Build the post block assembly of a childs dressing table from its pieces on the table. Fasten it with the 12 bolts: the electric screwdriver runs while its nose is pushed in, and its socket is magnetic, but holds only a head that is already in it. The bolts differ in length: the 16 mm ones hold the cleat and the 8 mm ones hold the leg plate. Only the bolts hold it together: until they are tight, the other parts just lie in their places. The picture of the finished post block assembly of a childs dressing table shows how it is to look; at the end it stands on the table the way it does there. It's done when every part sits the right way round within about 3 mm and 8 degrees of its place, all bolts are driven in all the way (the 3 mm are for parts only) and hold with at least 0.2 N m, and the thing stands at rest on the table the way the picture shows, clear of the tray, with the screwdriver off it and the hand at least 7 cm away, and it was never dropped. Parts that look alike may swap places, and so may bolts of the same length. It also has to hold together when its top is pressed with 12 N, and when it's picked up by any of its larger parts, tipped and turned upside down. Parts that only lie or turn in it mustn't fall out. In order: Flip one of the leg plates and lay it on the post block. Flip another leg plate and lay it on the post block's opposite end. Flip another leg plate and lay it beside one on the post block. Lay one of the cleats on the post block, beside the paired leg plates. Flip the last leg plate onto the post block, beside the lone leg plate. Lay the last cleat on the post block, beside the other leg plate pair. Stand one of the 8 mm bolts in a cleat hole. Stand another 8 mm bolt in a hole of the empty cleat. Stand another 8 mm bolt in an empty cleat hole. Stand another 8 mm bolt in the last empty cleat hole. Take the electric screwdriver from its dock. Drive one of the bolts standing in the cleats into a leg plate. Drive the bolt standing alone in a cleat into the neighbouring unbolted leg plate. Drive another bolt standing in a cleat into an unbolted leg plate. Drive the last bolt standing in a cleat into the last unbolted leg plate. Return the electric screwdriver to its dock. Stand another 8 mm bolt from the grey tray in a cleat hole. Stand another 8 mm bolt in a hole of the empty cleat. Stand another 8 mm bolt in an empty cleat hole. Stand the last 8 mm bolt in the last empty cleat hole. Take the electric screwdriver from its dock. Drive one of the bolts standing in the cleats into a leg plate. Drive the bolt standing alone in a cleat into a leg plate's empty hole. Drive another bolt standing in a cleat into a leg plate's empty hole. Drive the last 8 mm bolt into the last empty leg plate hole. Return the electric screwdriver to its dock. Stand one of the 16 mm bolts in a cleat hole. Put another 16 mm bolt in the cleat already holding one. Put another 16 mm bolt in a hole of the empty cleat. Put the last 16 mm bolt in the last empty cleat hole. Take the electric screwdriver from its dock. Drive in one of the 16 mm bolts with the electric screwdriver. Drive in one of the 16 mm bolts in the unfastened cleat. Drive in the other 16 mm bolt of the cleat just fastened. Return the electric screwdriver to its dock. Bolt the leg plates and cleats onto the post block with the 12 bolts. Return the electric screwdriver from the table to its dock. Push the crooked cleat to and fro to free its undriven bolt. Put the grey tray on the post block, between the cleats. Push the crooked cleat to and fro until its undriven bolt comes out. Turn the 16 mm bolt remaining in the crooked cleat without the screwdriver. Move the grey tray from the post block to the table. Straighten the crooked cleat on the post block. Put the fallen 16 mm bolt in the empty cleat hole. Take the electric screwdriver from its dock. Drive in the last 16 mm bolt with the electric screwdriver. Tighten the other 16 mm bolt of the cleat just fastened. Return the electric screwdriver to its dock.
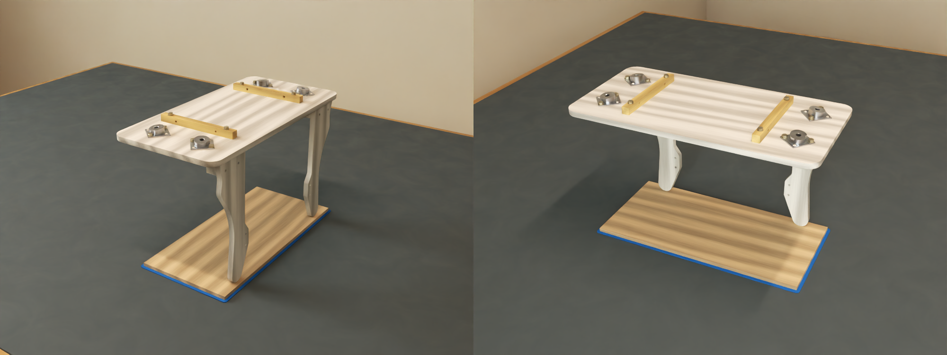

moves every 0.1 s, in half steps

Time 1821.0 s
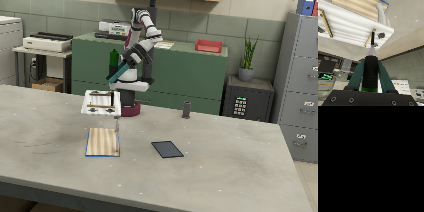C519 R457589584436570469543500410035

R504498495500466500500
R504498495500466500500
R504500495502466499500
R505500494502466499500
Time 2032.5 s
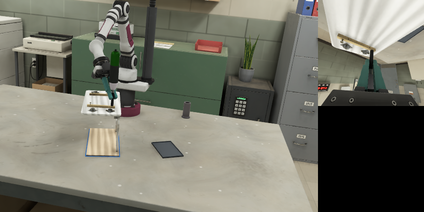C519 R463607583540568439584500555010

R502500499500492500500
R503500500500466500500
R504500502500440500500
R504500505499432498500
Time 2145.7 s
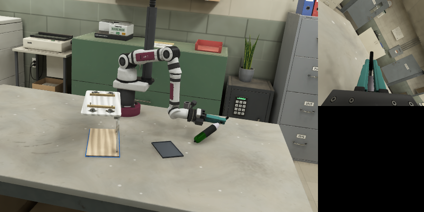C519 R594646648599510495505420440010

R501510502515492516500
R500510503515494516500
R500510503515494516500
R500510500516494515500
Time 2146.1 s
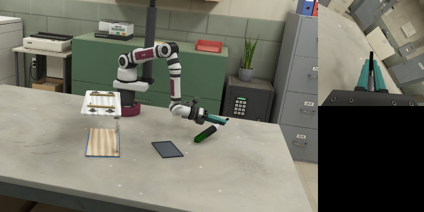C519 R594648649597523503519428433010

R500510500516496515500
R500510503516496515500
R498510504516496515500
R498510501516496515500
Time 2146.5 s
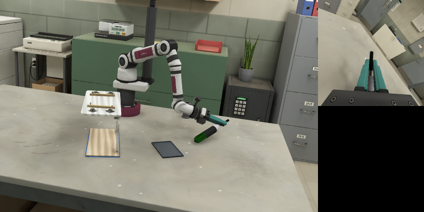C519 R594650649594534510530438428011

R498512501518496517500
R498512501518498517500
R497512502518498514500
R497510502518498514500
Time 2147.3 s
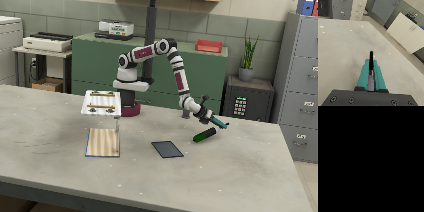C519 R595654650582551524547463420011

R498510501516498515500
R498510501516498515500
R500510503518498514500
R500510503518498514500
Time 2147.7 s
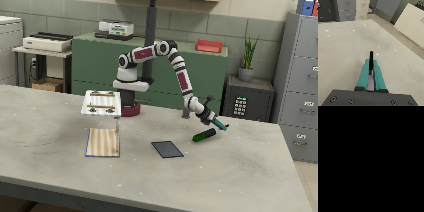C519 R594656650574558533553480417010

R500510503516498515500
R500510503516500515500
R500510503515500514500
R500512503512500513500
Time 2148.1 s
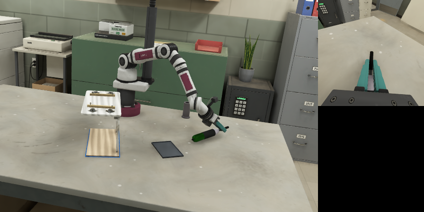C519 R594658651566563540555495417010

R500518503505500514500
R501518502500500510500
R500514500498500507500
R500512500498502504500
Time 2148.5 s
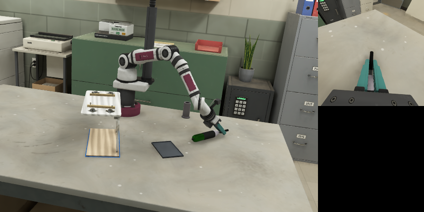C519 R594662651561569540556499417010

R500510500498502504500
R498508501498500504500
R499504498
R500502497
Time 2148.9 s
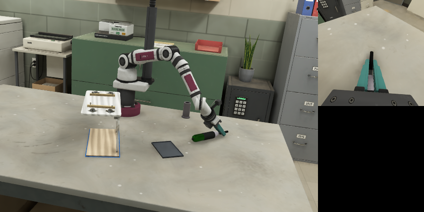C519 R594663651559571540556500417010

R500502497
hold
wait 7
R500504500502502499537
hold
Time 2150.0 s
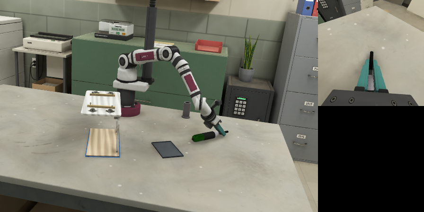C519 R594663651559570539556500417010

R500504500500500500500
hold
hold
hold
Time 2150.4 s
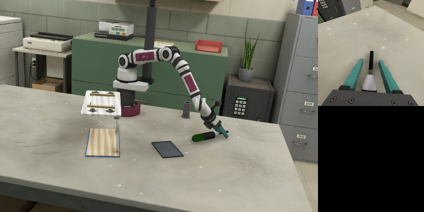C519 R594664651559570539556500417047

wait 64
R500500500500500500508
R499496498
R495494496
R487492492
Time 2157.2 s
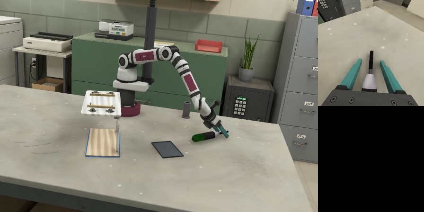C519 R593663650559570539556500417055

R478494487
R467496479
R461498474
R457498472
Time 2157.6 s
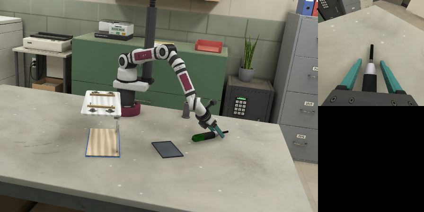C519 R586662646559570539555500417055

R457500472
R458500474
R462500476
R471500481498500501500
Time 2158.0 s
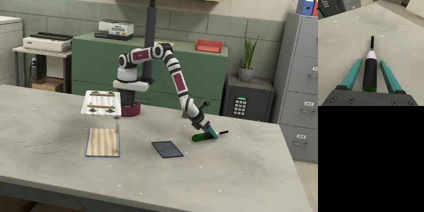C519 R579662641559570539555500417055

R483500490
R492500496
hold
hold
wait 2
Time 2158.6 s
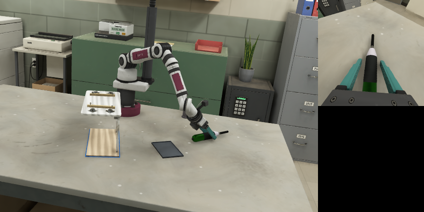C519 R577662639559571539555499417055

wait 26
R500500500500500500492
hold
R500502500
R502506499
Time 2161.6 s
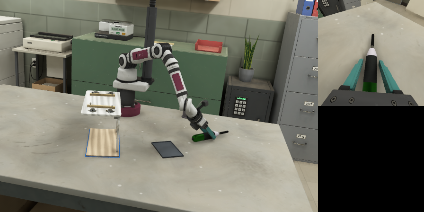C519 R577662639559571539555499417047

R502508499
R502508499
hold
R499504498
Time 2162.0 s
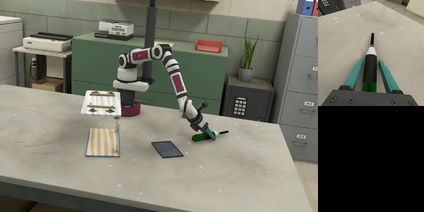C519 R577664639559571539556499417047

R499502498500500500460
R500500500500500500460
R500500500500500500460
R500500500500500500460
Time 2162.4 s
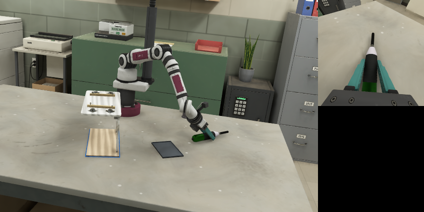C519 R577664639559571539556500417035

R500500500500500500465
hold
hold
hold
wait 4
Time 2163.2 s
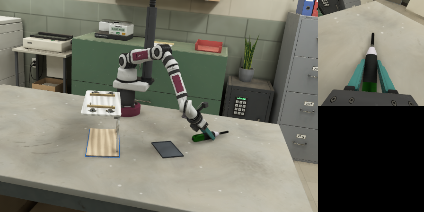C519 R577664639559571539556500417035

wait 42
R500496500
R500490500
R502478499
R502466499
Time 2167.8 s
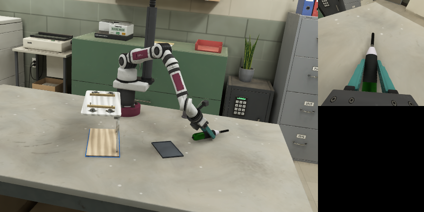C519 R577662639559571539555500417035

R496454498498498501500
R489446496497496502500
R477448489495492506500
R466452481491486512500
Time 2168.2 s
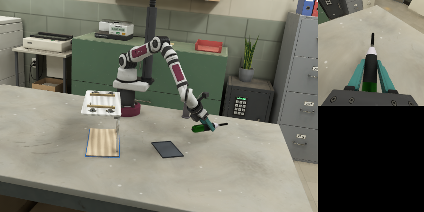C519 R574652638556573539558499418035

R455456466486482515500
R448460454482480519500
R445462443477480522500
R447462435475484523500
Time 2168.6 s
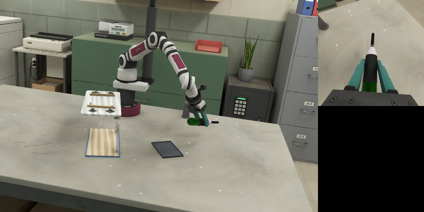C519 R564644629541584535569497427035

R451458427473488525500
R454454422471490524500
R455450419468492524500
R454448415467496522500
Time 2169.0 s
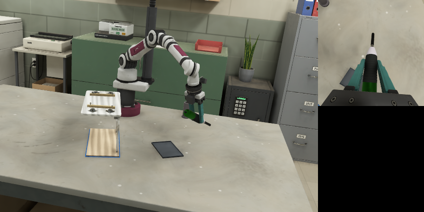C519 R553633611522596516575494434035

R454444412467500522500
R453442410468504521500
R452440411467508522500
R447438415467510522500
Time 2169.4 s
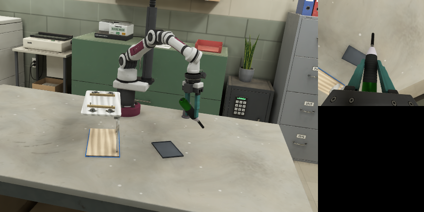C519 R544622593507600493574490433035

R439436418468512521500
R430432422471514521500
R423432433474518522500
R417436445477520522500
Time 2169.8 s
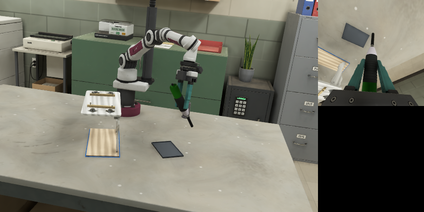C519 R531610580493597476569487428035

R408438456479522523500
R400442469482522523500
R394446481486522525500
R391450494491522524500
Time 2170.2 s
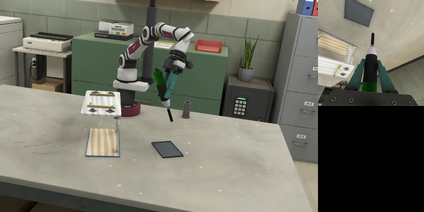C519 R509597572471590466558488419035

R391454504493524525500
R388456511495524524500
R387458519498524524500
R387458526498522524500
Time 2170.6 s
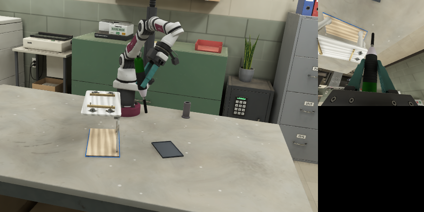C519 R486588575452582470545493411035

R392460533499522526500
R395458536501522524500
R405466533500522520500
R424480529500518517500
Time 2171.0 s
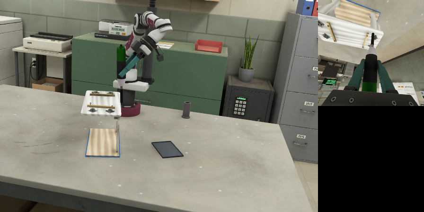C519 R465581581437574477532498405035

R448496524501512514500
R471508514
R485514506501504504500
R494514502
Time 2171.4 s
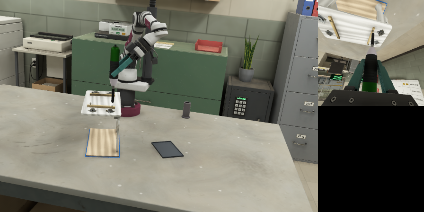C519 R460583584432570480528500404035

R498510501
hold
hold
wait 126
R500500500
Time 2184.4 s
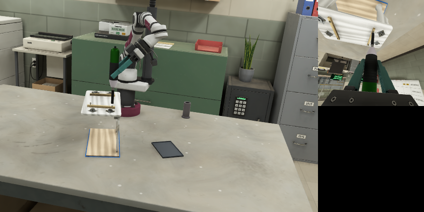C519 R459584584432570480528500404035

R501502502
R501504502
R500506500
R500506500
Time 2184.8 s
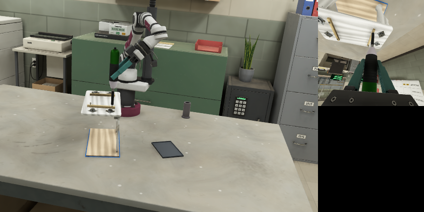C519 R459586584432570480528500404035

R500506500
R502504499
R502502499
R502502499
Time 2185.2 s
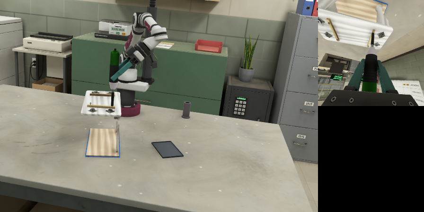C519 R460586584432570481528501404035

R500504500
R500506500
hold
R500504500
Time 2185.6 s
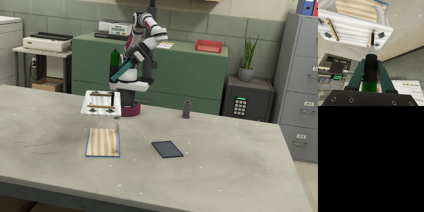C519 R460587584431570481528500404035

R500504500
R500506500
hold
R500504500
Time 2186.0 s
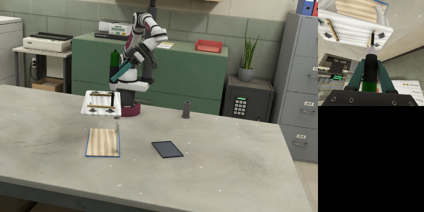C519 R460587584432570480528501404035

R500504500
R500506500
R500506500
hold
hold
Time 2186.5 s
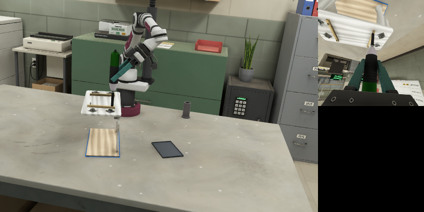C519 R460588584431570480528500404035

hold
hold
hold
hold
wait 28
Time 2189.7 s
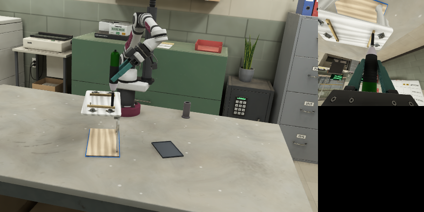C519 R460588584431570480528500404035

hold
hold
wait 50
R500504500499496498500
R499502496500462500500
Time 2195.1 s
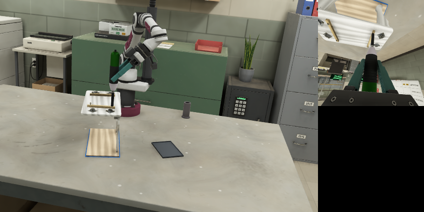C519 R460588584432570479529500404035

R500504490500418500500
R503504490500392500500
R508504494502388499500
R507504500503424500500
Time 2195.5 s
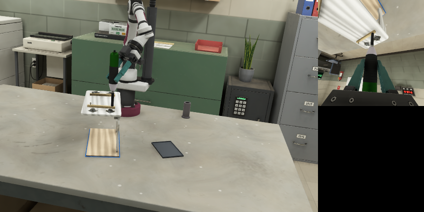C519 R460588582461570440584499445035

R504504502503470500500
hold
hold
hold
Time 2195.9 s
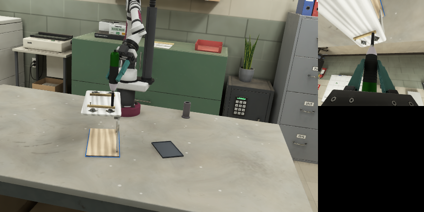C519 R461588582469569435590501457035

hold
hold
hold
hold
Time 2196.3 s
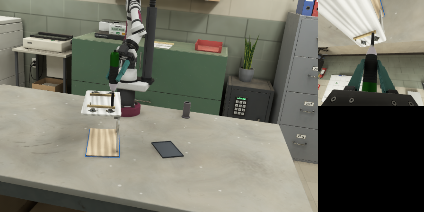C519 R461588582469569435590501457035

hold
hold
hold
R501504502
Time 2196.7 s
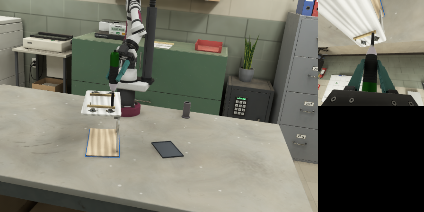C519 R461588582469569435590501457035

R500500503
R500496503
R500494503
R501492502
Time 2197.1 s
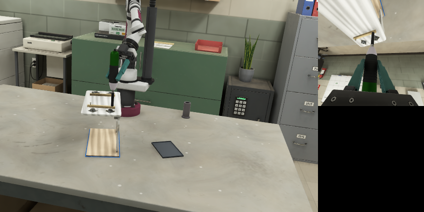C519 R461587582469569435590500457035

R502488503
R502484503
R500488500
hold
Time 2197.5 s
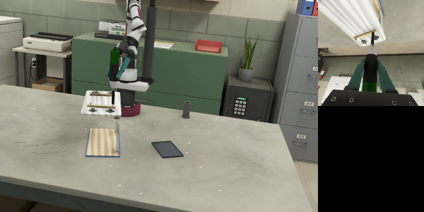C519 R461585583469571436590500457035

R498496501
hold
hold
hold
hold
hold
hold
hold
R500498500
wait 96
R500496500
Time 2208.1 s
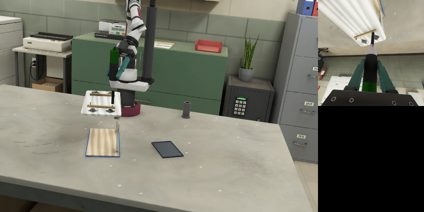C519 R461585583469571436590500457035

R500492500
R501490502
R501490502
hold
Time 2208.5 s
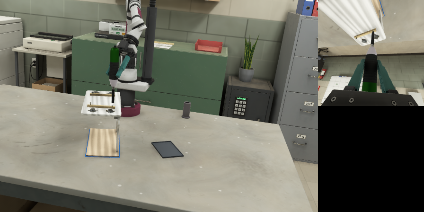C519 R461583583469571436590500457035

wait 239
R500498500
R500500500
R500502497498500501500
R500504497
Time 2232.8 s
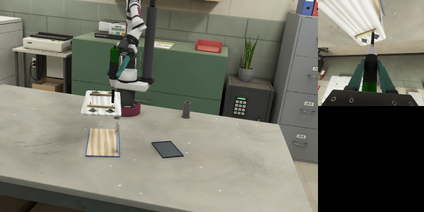C519 R461584582469570436590501457035

R502506499498500501500
R500506500
R500504500
R500502500
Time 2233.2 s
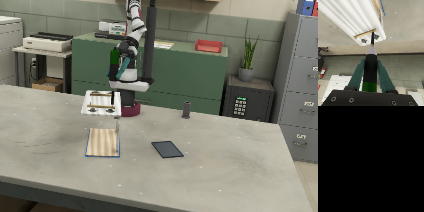C519 R461585582469570436590501457035

R500504500
R498504501
R500504503
R501502502
